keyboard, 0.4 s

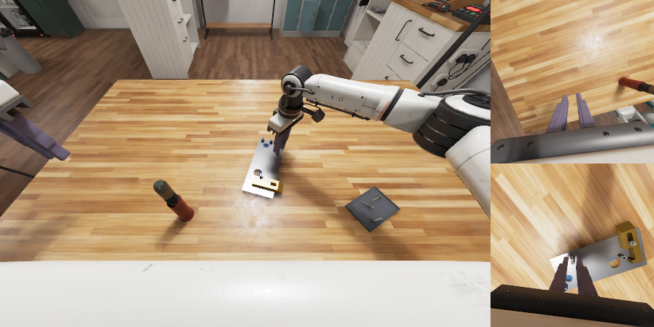R 130 479 408, 0 100 1, -71 1 -70, 20. L -442 298 238, 0 100 0, 99 0 -14, 20. Base. Head 0 55. Camera 530, 0 82 57, 100 0 0

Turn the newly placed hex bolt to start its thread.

R> a1 r1 q43
